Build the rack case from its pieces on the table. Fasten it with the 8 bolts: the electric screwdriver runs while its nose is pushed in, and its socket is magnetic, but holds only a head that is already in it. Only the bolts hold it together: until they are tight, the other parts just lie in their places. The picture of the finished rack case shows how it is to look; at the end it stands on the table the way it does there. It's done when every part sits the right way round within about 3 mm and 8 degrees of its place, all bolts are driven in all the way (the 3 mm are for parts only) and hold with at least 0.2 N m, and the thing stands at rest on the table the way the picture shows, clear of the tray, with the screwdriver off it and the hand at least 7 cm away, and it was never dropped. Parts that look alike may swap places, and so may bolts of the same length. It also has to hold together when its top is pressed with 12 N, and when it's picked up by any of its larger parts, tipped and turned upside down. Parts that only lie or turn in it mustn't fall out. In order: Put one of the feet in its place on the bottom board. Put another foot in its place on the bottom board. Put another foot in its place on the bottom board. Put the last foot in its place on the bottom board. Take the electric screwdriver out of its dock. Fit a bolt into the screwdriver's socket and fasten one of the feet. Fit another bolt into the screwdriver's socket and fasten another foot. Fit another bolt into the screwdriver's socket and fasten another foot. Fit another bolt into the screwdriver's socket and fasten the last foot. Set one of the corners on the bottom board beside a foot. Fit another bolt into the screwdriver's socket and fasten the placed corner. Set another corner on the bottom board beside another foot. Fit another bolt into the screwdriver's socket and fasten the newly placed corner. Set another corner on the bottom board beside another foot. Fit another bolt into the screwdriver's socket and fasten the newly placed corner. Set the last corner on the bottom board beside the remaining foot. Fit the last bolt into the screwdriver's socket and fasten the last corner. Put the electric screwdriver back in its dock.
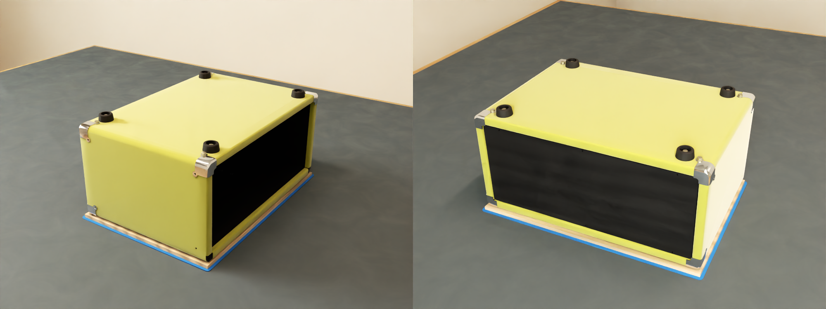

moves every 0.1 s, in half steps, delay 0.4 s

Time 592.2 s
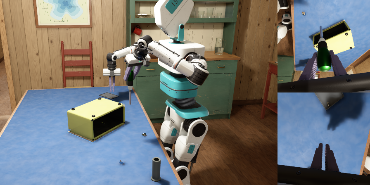C520 R449684771501600504600499497009e504610824 L486621631471584546416500446038e569596570

R479514563502564504500
R479514563499564503500
R479516562499566503500
R480516559501566502500
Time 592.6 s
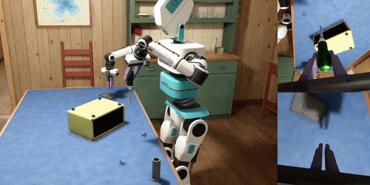C520 R443687786502600504586500448009e507609826 L486621631471584546416500446038e569596570

R481516556502564504500
R480516554500564504500
R482518554499564503500
R483518551501564502500
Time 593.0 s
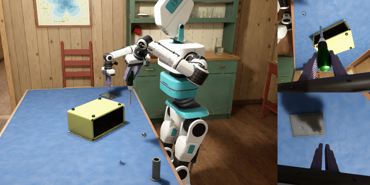C520 R439691801502600502550501413009e508609827 L486621631471584546416500446038e569596570

R484518548502566504500e491500495
R485518546500566504500
R486520543500564504500
R487522540499564503500
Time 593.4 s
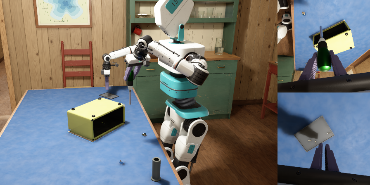C520 R435695813502600501502501400009e508610826 L486621631471584546416500446038e569596570

R488522538500566504500
R492522532502564504500
R493522525501556502500
R494520516499548503500
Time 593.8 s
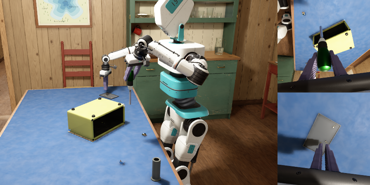C520 R432698822500600500459500409009e506611825 L486621631471584546416500446038e569596570

R495516509499536503500
R498510505501522502500
R499504503501510502500
hold
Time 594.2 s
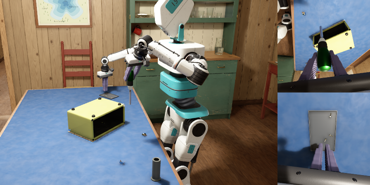C520 R431704830498600501419499441009e503615823 L486621631471584546416500446038e569596570

hold
hold
hold
hold
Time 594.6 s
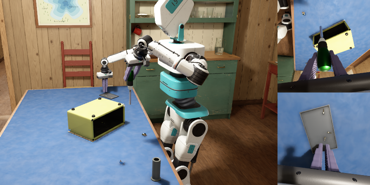C520 R431706831497600501411498454009e503615822 L486621631471584546416500446038e569596570

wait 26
R501504497
R502506495
R505512491
R505516491
R506518493
R504518494
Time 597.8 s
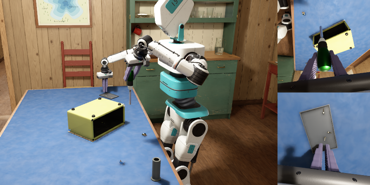C520 R431706831497600501411498454009e503615822 L486621631471584546416500446038e569596570

R502516495
R501512497
R501508502
R501506502
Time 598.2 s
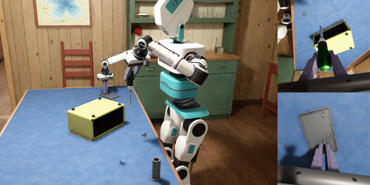C520 R432710829497600501411498454009e503616822 L486621631471584546416500446038e569596570

R500504500
hold
hold
R500504500500500500497
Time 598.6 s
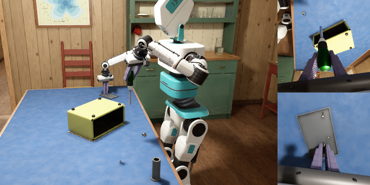C520 R432712829497600501411498454009e503617822 L486621631471584546416500446038e569596570

hold
hold
R499504498500500500497
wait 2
R499504498500498500505
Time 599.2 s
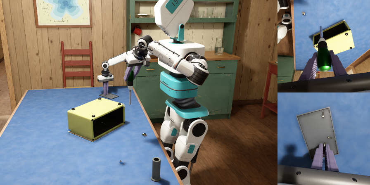C520 R432712829497600501411498454003e503617822 L486621631471584546416500446038e569596570

hold
hold
hold
hold
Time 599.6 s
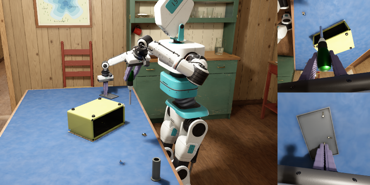C520 R432712829497600501411498454002e503617822 L486621631471584546416500446038e569596570

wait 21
R500502500 L499498503
R500494500 L494496511500498500500
R502484495497502499500 L488494527500494500500
R504470483493502499500 L480488546499488498500
R507460466487504499500 L472484560499484498500
R514456446480506500500 L465480574498480501500
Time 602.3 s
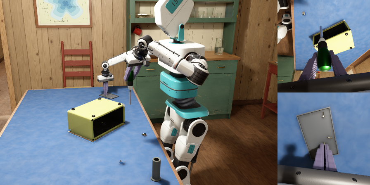C520 R432712829497600501412498453002e503617822 L486621631471584546416500446038e568596570

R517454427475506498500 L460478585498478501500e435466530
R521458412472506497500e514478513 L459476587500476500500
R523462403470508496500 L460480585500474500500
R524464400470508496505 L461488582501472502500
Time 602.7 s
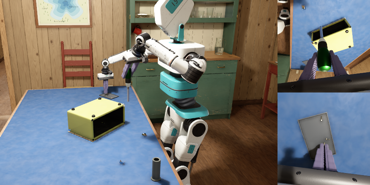C520 R433705823497600494410495456002e506613825 L481619642468585542422501438038e558592573

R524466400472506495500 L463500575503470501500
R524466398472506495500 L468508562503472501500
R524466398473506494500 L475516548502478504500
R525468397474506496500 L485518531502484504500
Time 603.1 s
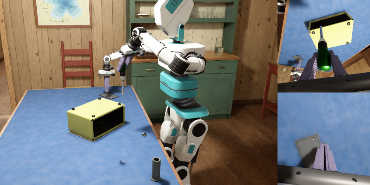C520 R438696804498597474408488463003e510609828 L471615661460585534435500424038e542583583

R524468398474506496500 L494516516503490501500
R524468398473506494500 L498508505502496499500
R525468397473506494500
R526468399473506494500
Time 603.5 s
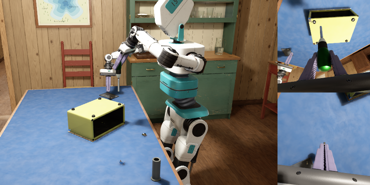C520 R443689782500590456406485470002e512608829 L464618674453584527450500413038e533580591

R526468399475506493500
R526470399475504493500
R526472399476504495500
R526470399473504494500
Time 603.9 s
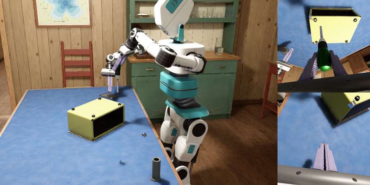C520 R449683759501580440404484477002e512608829 L463619675453584526453501412038e533580592

R524468400473504494500e482512488
R524470400475504493500
R524472400475504493500
R524476400474504491500
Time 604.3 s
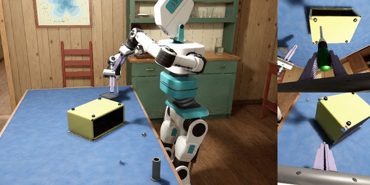C520 R455676737502567426403485484002e510611827 L463619675453584526453501412038e533580592

R524474398473504492500
R524476398473504492500
R524478398473504492500
R522480399472504490500
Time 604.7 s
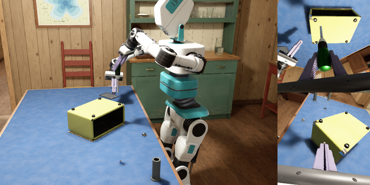C520 R461670715503552415401488489002e504616823 L463619675453584526453501412038e533581592

R520484404470502491500
R516492417473502492500e487564451
R514498431476502491500
R509500450482502493500
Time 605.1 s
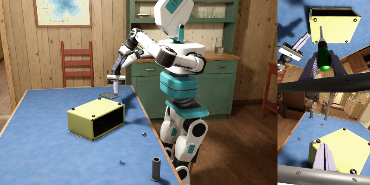C520 R466666692503533406400493494002e498627815 L463619675453584526453501412038e533581592

R505502472488502497500
R502500488
hold
hold
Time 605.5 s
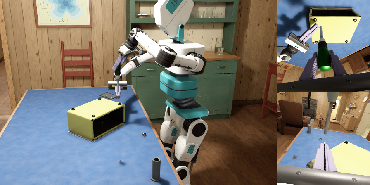C520 R469664674504514401400499496002e497640805 L463619675453584526453501412038e533580592

hold
hold
hold
hold
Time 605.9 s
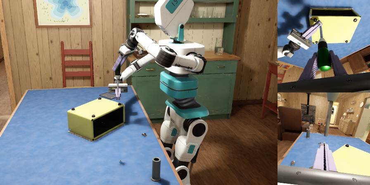C520 R470664672503510401400500497002e498642804 L463619675453584526453501412038e533581592

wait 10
L500502500
L502510499
L501518497
L501520497
L501520497
L502516499
L502512499e502498499
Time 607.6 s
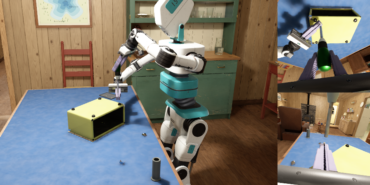C520 R470664672503510401400500497002e498642804 L463621675453584526453501412038e533582591

L502512499
L502514499
L502514499
L500510500
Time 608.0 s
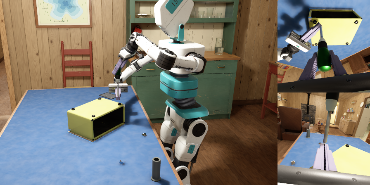C520 R470665672503510401400500497002e498642804 L463625675452584526453501412038e533583591

hold
L502508499
hold
hold
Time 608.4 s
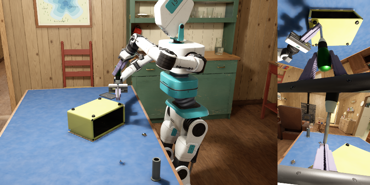C520 R469665672503511401400500497002e498642804 L463627675452584527453501412038e533584590

L500506500
L500506500499500498500
hold
hold
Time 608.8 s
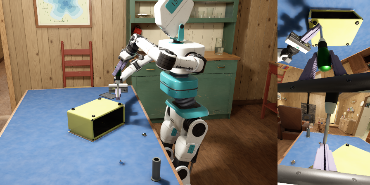C520 R469665672503511401400500497002e498642804 L463627675452584526453501412038e533584590

hold
hold
hold
hold
